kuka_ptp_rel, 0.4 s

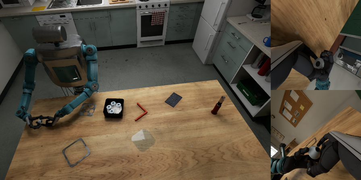R joints 18 27 -9 77 121 -52 -10, 523 -186 830, -1 100 -5, 100 1 0, 38, tips 15 11 114, 15 83 115, 6 44 74. L joints 44 -2 -50 66 74 -38 100, 525 -186 832, 0 -98 18, -38 17 91, 23, tips 15 -19 125, 15 -72 126, 6 -44 68. Torso joints 253. Base. Camera 1250 499 1902, -66 6 -75, 12 99 -3

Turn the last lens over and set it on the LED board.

R: PTP_REL {A1 0.08, A2 0.24, A3 0.34, A4 -0.47, A5 0.27, A6 -0.59, A7 -0.19}
R: GRIP(37.8)
L: GRIP(8.9)
